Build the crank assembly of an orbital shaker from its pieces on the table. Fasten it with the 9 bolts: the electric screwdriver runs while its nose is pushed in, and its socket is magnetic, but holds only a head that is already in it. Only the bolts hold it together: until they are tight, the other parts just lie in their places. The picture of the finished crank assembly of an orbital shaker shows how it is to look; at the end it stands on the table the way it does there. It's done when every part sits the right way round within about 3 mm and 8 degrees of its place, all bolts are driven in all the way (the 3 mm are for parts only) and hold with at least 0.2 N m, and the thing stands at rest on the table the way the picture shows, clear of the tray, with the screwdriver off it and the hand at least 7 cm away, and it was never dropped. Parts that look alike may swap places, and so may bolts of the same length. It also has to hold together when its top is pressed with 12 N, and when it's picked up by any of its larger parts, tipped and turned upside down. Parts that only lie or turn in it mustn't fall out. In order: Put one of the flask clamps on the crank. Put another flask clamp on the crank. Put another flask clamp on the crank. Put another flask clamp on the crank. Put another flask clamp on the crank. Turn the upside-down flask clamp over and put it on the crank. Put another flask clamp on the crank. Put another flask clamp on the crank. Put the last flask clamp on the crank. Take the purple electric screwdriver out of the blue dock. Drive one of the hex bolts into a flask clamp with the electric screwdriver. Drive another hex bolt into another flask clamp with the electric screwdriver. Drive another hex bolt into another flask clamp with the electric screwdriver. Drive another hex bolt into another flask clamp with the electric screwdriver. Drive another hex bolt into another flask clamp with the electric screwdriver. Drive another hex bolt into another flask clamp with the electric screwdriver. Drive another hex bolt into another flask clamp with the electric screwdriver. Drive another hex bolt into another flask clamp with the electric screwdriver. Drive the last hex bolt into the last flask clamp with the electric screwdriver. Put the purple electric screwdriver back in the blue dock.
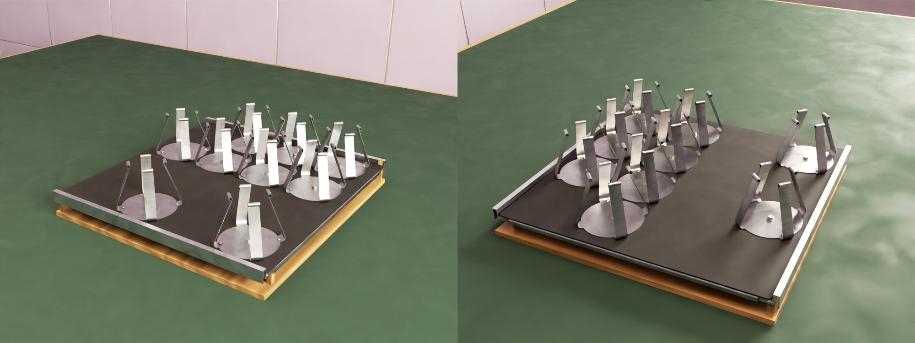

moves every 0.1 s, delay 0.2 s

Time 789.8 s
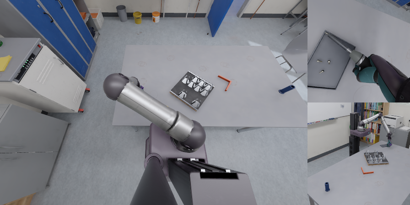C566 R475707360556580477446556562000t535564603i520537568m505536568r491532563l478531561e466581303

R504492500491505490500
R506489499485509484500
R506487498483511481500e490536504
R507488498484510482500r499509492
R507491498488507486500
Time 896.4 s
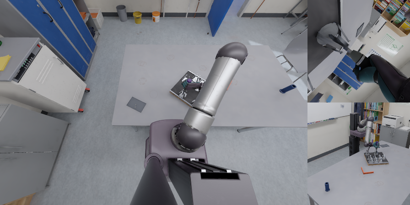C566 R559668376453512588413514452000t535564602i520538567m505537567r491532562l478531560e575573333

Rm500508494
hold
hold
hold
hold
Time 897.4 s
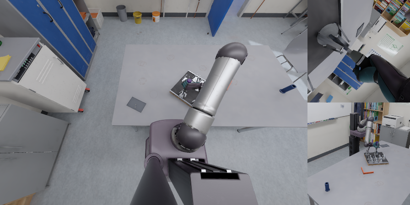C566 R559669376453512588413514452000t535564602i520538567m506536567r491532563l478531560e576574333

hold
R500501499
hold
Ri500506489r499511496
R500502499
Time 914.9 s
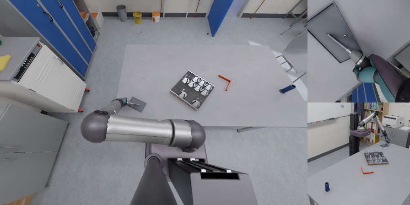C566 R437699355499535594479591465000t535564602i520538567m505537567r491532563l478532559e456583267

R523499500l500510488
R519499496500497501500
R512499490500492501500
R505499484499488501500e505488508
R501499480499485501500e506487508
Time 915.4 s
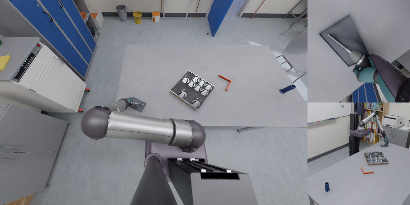C566 R446699354498535594479591465000t535564602i520538567m505537567r491532563l478532559e457580270

R499500478500483501500i501506490e506488508
R498499477500482501500m500509495
R499499478500482501500
R500499479500482501500
R502499479500482501500
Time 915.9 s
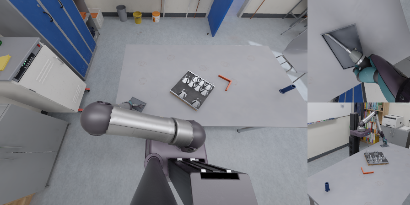C566 R445699346478535591487591461000t535564602i520538566m506537567r491532563l478532559e459575272

R503499479499482501500i500506490
R504499479499482501500e505494511
R506499479499482501500
R507500482500483500500e503497511
R508500488500486500500
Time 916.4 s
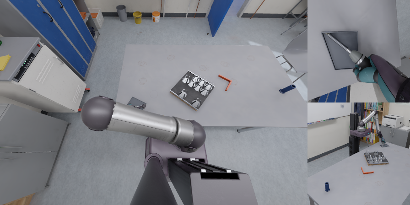C566 R444699338455535582497591459000t535564602i520538566m506537567r491532563l478532559e461572275

R507500494500491500500
R506500499499495501500
R504500501
R503500502498498500500
R502502501495497497500
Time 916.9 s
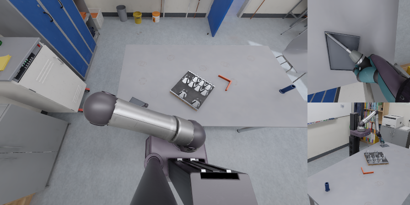C566 R446699334443535574504591459000t535564602i520538566m506537567r491532563l478532559e462571278

R502504500490495494500
R502506499487494492500
R502506498485493491500
R502505498487493492500
R503503500490495494500
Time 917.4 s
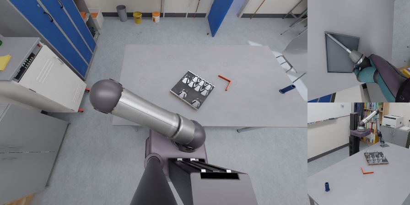C566 R446701333443547568512586451000t535564602i520538566m506537567r491533563l478532559e466567287

R503501501493496497500
R503500501496498499500r498510494
hold
hold
hold
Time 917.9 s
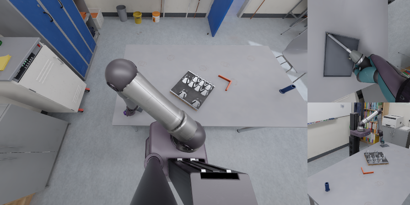C566 R446703332444558559521579443000t535564602i520538566m506537567r491533563l478532559e476563302

hold
hold
Rr499510494
hold
hold
hold
hold
hold
Rl499510488
hold
hold
hold
hold
Ri500506491
hold
hold
Rr499510494
hold
hold
hold
hold
hold
hold
Rl500510488
hold
hold
hold
hold
hold
hold
hold
Rm499509496
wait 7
Rm500508495
hold
hold
R501499500
R500498499
R498496497501500502500
R496494495502501503500
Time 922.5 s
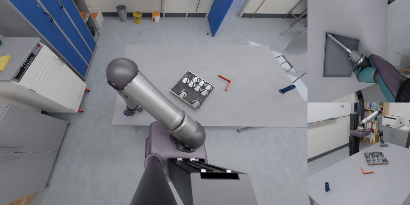C566 R446702332444558559522579443000t535565602i520538567m505537567r491533563l478532559e477563303

R495493494503501503500
R495493495503501503500
R497494497
hold
hold
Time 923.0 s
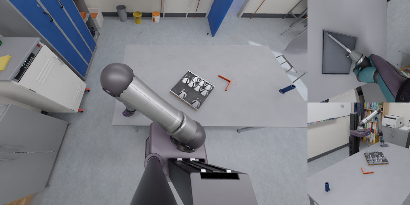C566 R444701331442554561518581445000t535565602i520538567m505537567r491533563l478532559e474563297

hold
hold
R501499499500500499500
hold
hold
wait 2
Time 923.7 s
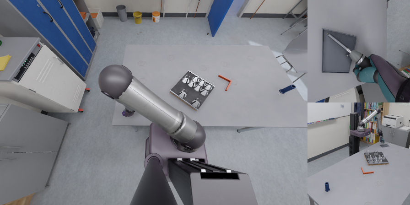C566 R444700331442554561518582445000t535565602i520538567m505537567r491533563l478532559e473563295

Rm500508495
Ri500506490
hold
hold
hold
hold
hold
hold
Rr499510495
hold
hold
hold
Rr499510494l499509488
hold
hold
hold
Rl500509488
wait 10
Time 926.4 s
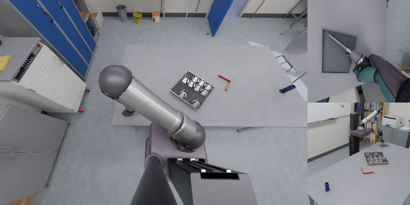C566 R444700331442554561518582445000t535565602i520538567m506537567r491533563l478532559e473563295

hold
hold
hold
Rr498509494
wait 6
Rl501509488
Rr499510494
hold
hold
R502495499l501508489
R504489501499501500500
R511482508498504502500
R521477518496508504500
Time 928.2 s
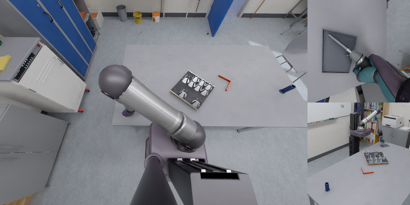C566 R444700331442554561518582445000t535565602i520539567m506537567r491533563l478532559e473563295

R532474529494512507500
R540474537493515510500l500508489
R546475541493517511500i501505489
R549477541493518512500
R550477538494518512500
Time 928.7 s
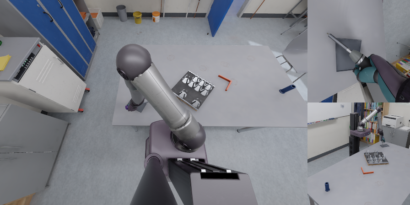C566 R454691340446553566503579439000t535565602i520538567m506537567r491533563l478532559e486555305

R551476535494517512500
R552476532495517512500
R555478530496517512500
R557480527497517513500i500506490
R558481525498517513500
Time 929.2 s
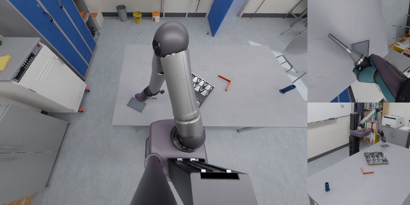C566 R475681356455550574474572436000t535565602i521538566m506537567r491533563l478532559e512549318

R560481522498517513500
R561480519499517513500r499510494
R562480516500517513500
R562480513500517513500
R564481511501517513500
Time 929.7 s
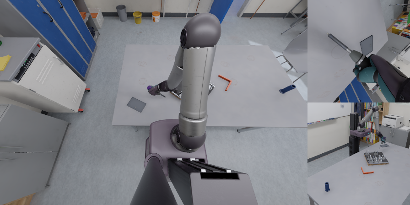C566 R499674366465544583446563444000t535565602i520538566m506537567r491533563l478532559e531545320

R567481508501517513500i500506490
R568481506502517513500
R567481504503517512500l500508489
R567482501504517512500
R567482498505517512500
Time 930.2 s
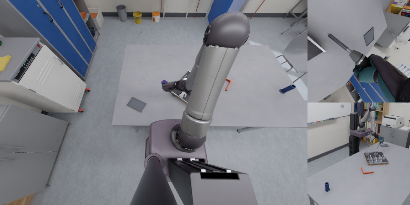C566 R525666370478537590424551460000t535565602i520538566m506537567r491533563l478532559e547544318

R567481493505517512500
R566481490506517512500m499508495
R565481487506517511500
R564483485507517511500
R563484482507517511500
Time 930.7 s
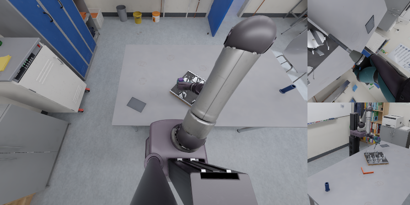C566 R553658369495528596409539484000t535565602i520538566m505537567r491533563l478532559e561544314

R562485479508517510500
R561486476509517510500
R560487474509517509500
R555490474509516508500
R547495476508514507500
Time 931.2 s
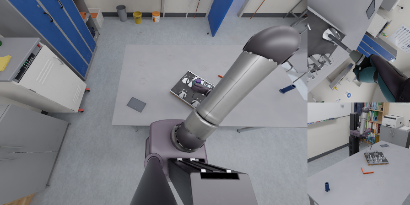C566 R579652361515518597404525510000t535565602i520538566m505537566r491533563l478532559e574547309

R534505481506511505500
R521517488
R510528494502504502500
R504534498m500509495
R500533499
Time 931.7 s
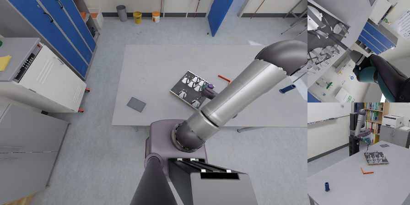C566 R595653353529511595405516527000t535565602i520538566m505537566r491533562l478532559e587553306

R500525498i499506490
R499515498499500500500
R499507498
Ri500506490
hold
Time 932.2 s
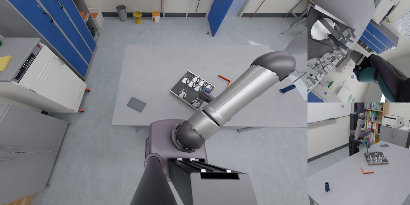C566 R596664353530510595405515528000t535565602i520538566m505537566r491533562l478532559e595565310

R499499499499500501500
hold
hold
hold
hold
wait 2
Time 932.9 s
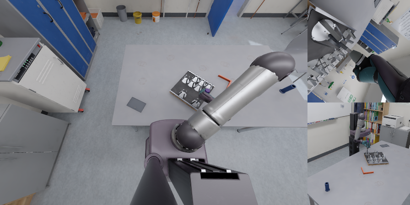C566 R596665353530511595405515528000t535565602i520538566m505537566r491533562l478532559e595565310

hold
Ri501506490
hold
Rm500509495
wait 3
Rr499509494
hold
hold
Ri500506491
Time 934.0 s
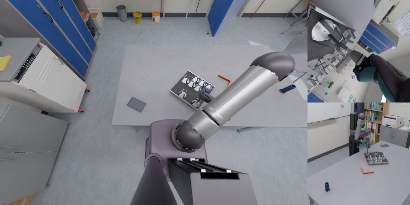C566 R596665353530511595405515528000t535565602i520538566m506537566r491533562l478532559e595565310

R499500500
R498501501
R498503501
R498505500
R499505499
hold
R500501499
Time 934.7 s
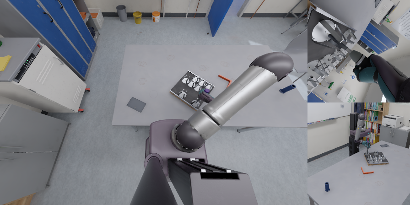C566 R595666353530511595405515528000t535565602i520538566m506537566r491533562l478532559e596566311

hold
R500499500
hold
R499499500
R498499500r498510494
R498499499
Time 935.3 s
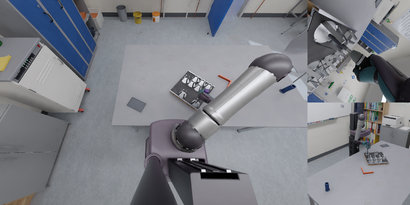C566 R596667354530511595405514528000t535565602i520538566m506537566r491533562l478532559e596567311

R498499498
R499499497
R500499497
R501499497
R502499498
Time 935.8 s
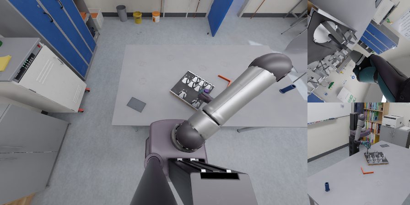C566 R595667354530511595405515528000t535565602i520538566m506537566r490533562l478532559e596567311

R501500499
R499500499
hold
Rr499510494
Ri499506491
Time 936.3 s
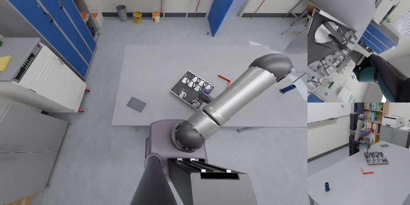C566 R596667353530511595405514528000t535565602i520538566m506537566r490533562l478532559e597568311

hold
hold
hold
Ri500506491
hold
hold
hold
hold
hold
Ri501506491
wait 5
Rm499509495
R499500499
R499501499
R499501500
R500501500
R499501500
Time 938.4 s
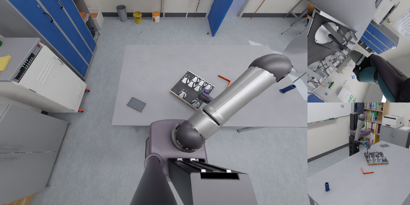C566 R595668353530511595405515528000t535565602i520538566m505537566r491533562l478532559e597568311

R498501499
R497501499
hold
R500500500i500506490
R502500500
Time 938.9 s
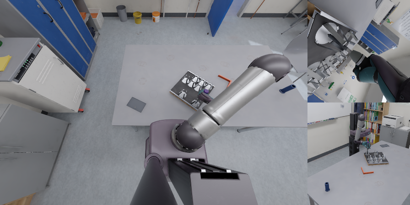C566 R595668354530511595405515528000t535565602i520538566m505537567r491533562l478532559e597568312

R502500500
hold
R500500498m500509495
R499499496
hold
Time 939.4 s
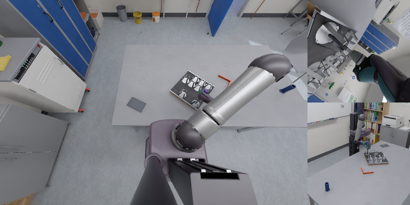C566 R596668354530512595405514528000t535565602i520538566m505537566r491533562l478532559e597568312

R498500497
R498500499r499510495
R498500501
R498500502
hold
R499499500
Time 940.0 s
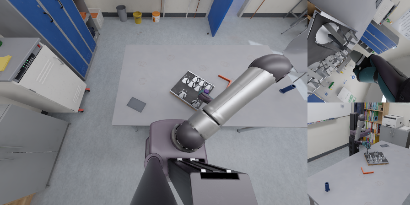C566 R595668353530511595405515528000t535565602i520538566m505537566r491533563l478532559e597569312

R500499499
hold
Rr499510494
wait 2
Rm500509495
hold
Ri500506491
hold
Re497503505
hold
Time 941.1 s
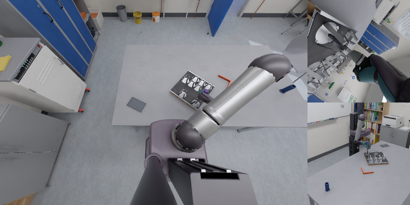C566 R595668354530512595405515528000t535565602i520538566m506537566r491533563l478532559e596568312

Rr499509494
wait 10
R499501499
R499502498
R500503498
R500503499
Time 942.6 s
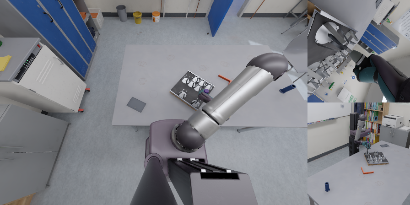C566 R595668354530512595405515528000t535565602i520538566m506537566r491533562l478532559e596569313

hold
hold
hold
hold
R500501500
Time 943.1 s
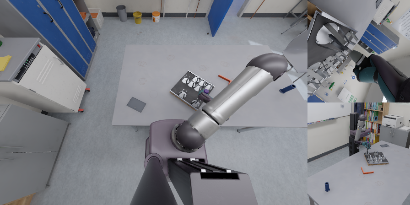C566 R596669354530512595405514528000t535565602i520538566m506537566r491533562l478532559e596569313

hold
hold
R499501499
Rr498510494
hold
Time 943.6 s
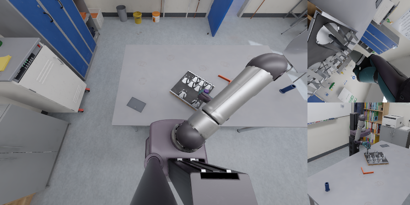C566 R596669354530512595405514528000t535565602i520538566m506537566r491533562l478532559e596569313

R500502499
hold
R500501499
hold
hold
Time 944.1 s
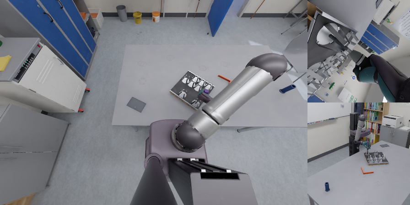C566 R596669354530512595405514528000t535565602i520538566m506537566r490533562l478532559e596569313

R499501499
R499502499r499510494
hold
R500501499
hold
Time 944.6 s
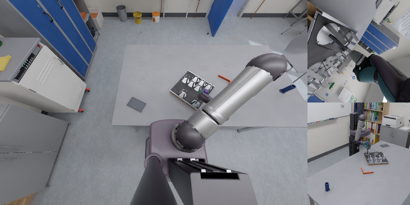C566 R596669354530512595405514528000t535565602i520538566m506537566r490533562l478532559e596569313

R500501499
hold
hold
hold
hold
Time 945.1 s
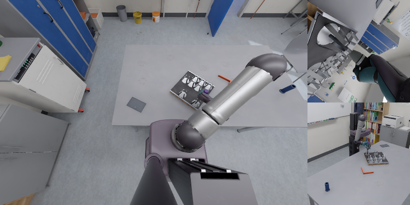C566 R596669354530512595405514528000t535565602i520538566m506537566r491533562l478532559e596570313

R499502499
hold
hold
hold
hold
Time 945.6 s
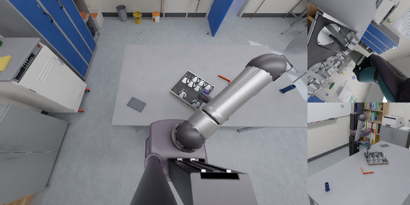C566 R596669354530512595405514528000t535565602i520538566m506537566r491533562l478532559e596570313

hold
Rr499510494
hold
Ri501506490
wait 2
Rm499508495
Rl500508488
Re497507509
Re497507509
Ri500506490e497506508
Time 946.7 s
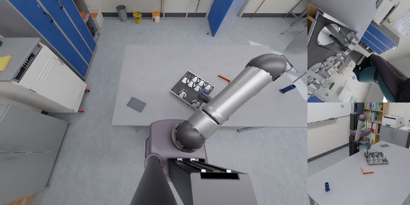C566 R596669354530512595405515528000t535565602i520539566m505537567r491533563l478532559e596570314

hold
R499499499m500508495
R499497498
R499493497r499509494
R499489497
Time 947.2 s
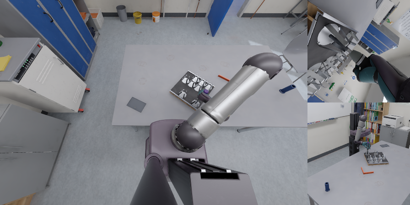C566 R596669354530512595405514528000t535565602i520539566m505537566r491533563l478532559e595571316

R499486497
R498483498
hold
hold
R499497499
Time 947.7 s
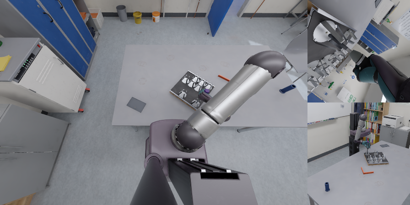C566 R595666353530511595405515528000t535565602i520538566m505537566r491533562l478532559e593567314

hold
hold
Rl501508489
hold
hold
hold
Rl500508489
hold
hold
hold
hold
hold
Rm500509495
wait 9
Ri500506491
hold
hold
Rr499510495
hold
hold
hold
hold
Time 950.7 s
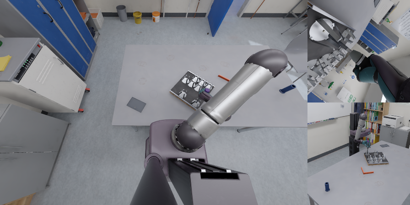C566 R595664353530511595405515528000t535565602i520539566m506537566r491533563l478532559e593566314

hold
hold
hold
hold
hold
Rr498509494l500508490
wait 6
Rl500508489
hold
Rr499509494
R500493499
R500485499
R500472499
R499460499
R493457501499498499500
R485461505498495498500
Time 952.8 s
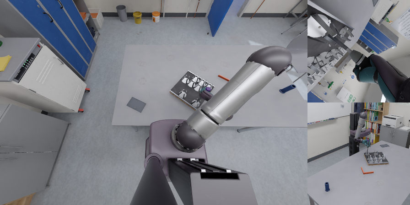C566 R595659353530511595405515528000t535565602i520539566m506537566r491533562l478532559e590562313

R472476512496490497500
R461490518494486496500
R451502522492483494500r499510494
R445507523492482493500
R441509522492481492500
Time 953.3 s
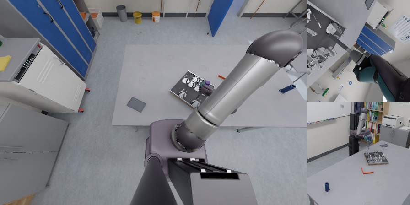C566 R586648358520514597403519517000t535565602i520539566m506537566r491533562l478532559e578549309

R440510519492481492500i500506490
R439510517493480491500
R438510514493480491500m499509495
R437510511494480490500
R437511509494481490500
